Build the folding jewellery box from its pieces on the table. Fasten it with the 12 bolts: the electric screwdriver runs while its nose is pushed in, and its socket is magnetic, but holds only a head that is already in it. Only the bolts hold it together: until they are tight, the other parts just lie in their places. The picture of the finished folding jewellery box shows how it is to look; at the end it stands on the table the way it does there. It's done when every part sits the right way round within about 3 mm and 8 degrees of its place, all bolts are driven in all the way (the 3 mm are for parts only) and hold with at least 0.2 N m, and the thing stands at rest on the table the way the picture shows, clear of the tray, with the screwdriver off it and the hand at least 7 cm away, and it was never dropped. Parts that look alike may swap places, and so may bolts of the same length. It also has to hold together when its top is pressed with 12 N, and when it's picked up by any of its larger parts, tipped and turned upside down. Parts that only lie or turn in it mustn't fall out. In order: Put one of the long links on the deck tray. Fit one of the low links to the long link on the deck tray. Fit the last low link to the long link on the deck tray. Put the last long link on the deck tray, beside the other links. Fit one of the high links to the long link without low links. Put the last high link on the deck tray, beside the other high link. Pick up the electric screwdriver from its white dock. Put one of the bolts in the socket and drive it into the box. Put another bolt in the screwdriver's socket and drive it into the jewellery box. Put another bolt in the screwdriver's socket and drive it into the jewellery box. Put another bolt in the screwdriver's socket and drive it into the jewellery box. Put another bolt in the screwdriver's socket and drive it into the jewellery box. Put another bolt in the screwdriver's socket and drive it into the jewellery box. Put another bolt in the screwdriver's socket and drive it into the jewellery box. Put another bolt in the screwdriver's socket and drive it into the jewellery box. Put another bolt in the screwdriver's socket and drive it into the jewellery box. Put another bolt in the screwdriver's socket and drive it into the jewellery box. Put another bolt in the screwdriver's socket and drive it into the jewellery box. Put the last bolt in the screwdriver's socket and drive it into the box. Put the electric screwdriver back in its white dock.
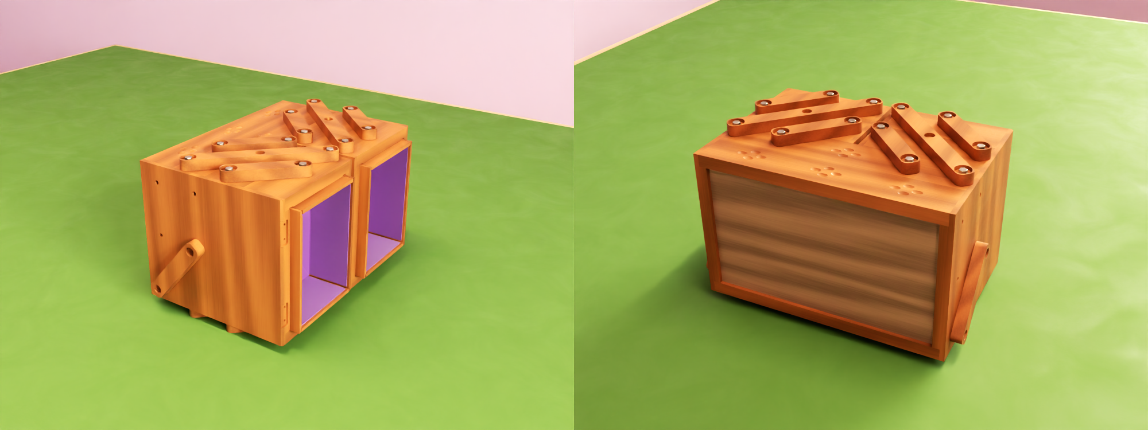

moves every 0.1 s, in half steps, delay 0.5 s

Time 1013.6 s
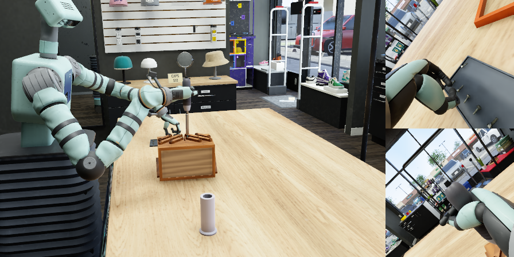C516 R498558594538502592592502462000t511546598i517526596m505535564e416604524 L474631683500600497401500516000t515470591i515451592m506464562e390575731

Rt509513493
hold
hold
hold
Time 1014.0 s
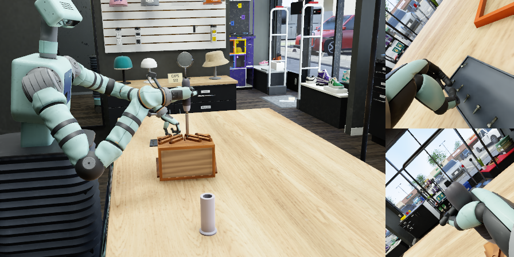C516 R498558594538503592592502462000t511546598i517526596m505535564e416604524 L473631683500600496401500516000t515470591i515451592m506464562e390575731

hold
hold
hold
hold
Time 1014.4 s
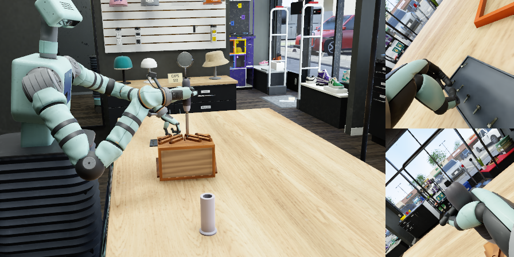C516 R498558594538503592592502462000t511546598i517526596m505535564e416604524 L473631683500600496401500516000t515470591i515451592m506464562e390575731

hold
hold
hold
hold
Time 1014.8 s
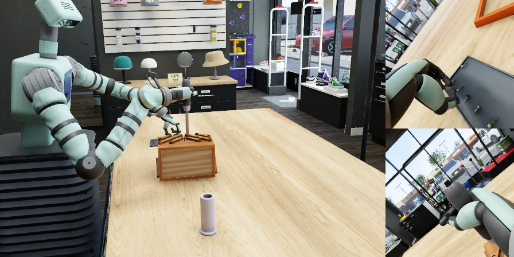C516 R498558594538503592592502462000t511546598i517526596m505535564e416604524 L473631683500600496401500516000t515470591i515451592m506464562e390575731

hold
hold
hold
hold
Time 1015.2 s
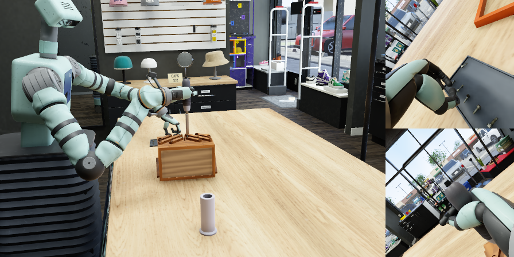C516 R498558594538503592592502462000t511546598i517526596m505535564e416604524 L473631683500600497401500516000t515470591i515451592m506464562e390575731

hold
hold
hold
hold
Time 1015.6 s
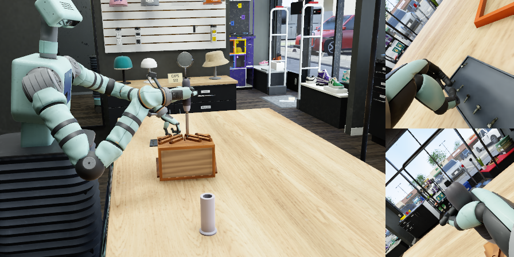C516 R498558594538503592592502462000t511546598i517526596m505535564e416604524 L473631683500600497401500516000t515470591i515451592m506464562e390575731

hold
hold
hold
hold
